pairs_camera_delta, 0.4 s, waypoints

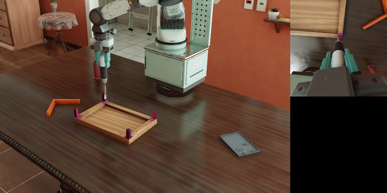R -191 -147 1592, 0 89 46, -94 -16 31, 32. Camera 815, 0 -89 -46

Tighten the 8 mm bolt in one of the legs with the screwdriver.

position x=+0 y=+4 z=+2 rotation rx=+0.2 ry=+0.1 rz=-0.2 grip=-32
